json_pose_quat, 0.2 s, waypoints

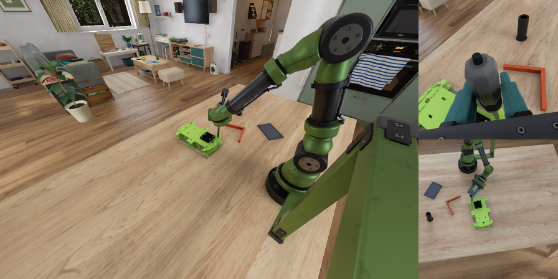R 395 -23 188, 54 -67 -51, -78 -63 1, 36. Camera 37 439 553, 50 -54 -67, -73 -68 0
{"arm": {"position": [0.395, -0.023, 0.188], "rotation": [0.217, 0.784, -0.371, 0.447], "gripper": 0.036}}

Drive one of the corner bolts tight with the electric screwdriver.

{"arm": {"position": [0.396, -0.023, 0.188], "rotation": [0.221, 0.783, -0.369, 0.450], "gripper": 0.000}}
